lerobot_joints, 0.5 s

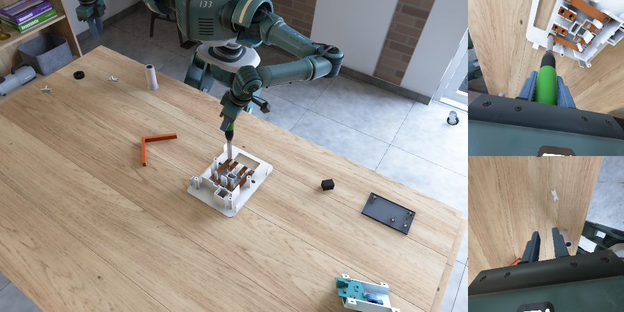R joints 115 76 -92 125 -72 104 127, 329 -310 266, -1 1 -100, -97 -26 1, 24. L joints 74 82 -66 110 -73 87 127, 395 345 197, 5 -33 -94, 99 15 0, 34. Torso joints 340. Base. Camera 1104 867 1027, -55 -38 -75, -57 82 0
{"right_j1.pos": 115.0, "right_j2.pos": 76.2, "right_j3.pos": -92.1, "right_j4.pos": 125.3, "right_j5.pos": -71.6, "right_j6.pos": 104.4, "right_j7.pos": 126.6, "right_grip.pos": 22, "left_j1.pos": 74.3, "left_j2.pos": 81.8, "left_j3.pos": -65.8, "left_j4.pos": 109.7, "left_j5.pos": -73.4, "left_j6.pos": 87.2, "left_j7.pos": 127.2, "left_grip.pos": 31, "t1.pos": 339.9, "forward.pos": 0.0, "left.pos": 0.0, "turn_left.pos": 0.0}

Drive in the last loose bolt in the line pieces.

{"right_j1.pos": 115.0, "right_j2.pos": 76.2, "right_j3.pos": -92.1, "right_j4.pos": 125.3, "right_j5.pos": -71.6, "right_j6.pos": 104.4, "right_j7.pos": 126.7, "right_grip.pos": 22, "left_j1.pos": 73.7, "left_j2.pos": 82.4, "left_j3.pos": -66.0, "left_j4.pos": 110.1, "left_j5.pos": -73.5, "left_j6.pos": 86.5, "left_j7.pos": 126.8, "left_grip.pos": 0, "t1.pos": 340.0, "forward.pos": 0.0, "left.pos": -0.1, "turn_left.pos": 0.0}
